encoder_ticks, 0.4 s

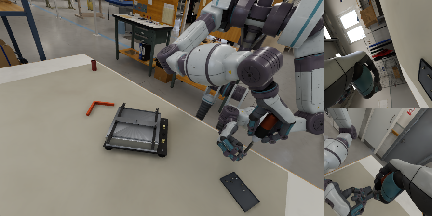R joints 66 6 -61 90 79 -82 -36, 543 251 309, 0 0 -100, -31 95 0, 22, tips 21 34 153, 33 76 154, 9 77 154. L joints 13 36 -50 116 -64 -79 15, 546 255 163, 49 86 -14, -86 45 -22, 0, tips 24 -49 133, 28 -65 135, 9 -55 81. Torso joints 567. Base. Camera 1074 167 652, -68 -42 -60, -61 78 15
2797,2120,1356,3077,2944,1117,1637,22,21,34,153,33,76,154,9,77,154,2194,2462,1475,3369,1318,1146,2221,0,24,-49,133,28,-65,135,9,-55,81,567,0,0,2048

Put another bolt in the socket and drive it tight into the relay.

2798,2120,1356,3078,2945,1117,1637,7,22,59,145,31,66,151,9,64,148,2194,2462,1474,3369,1318,1146,2221,0,24,-52,131,28,-63,134,9,-55,81,567,0,0,2048
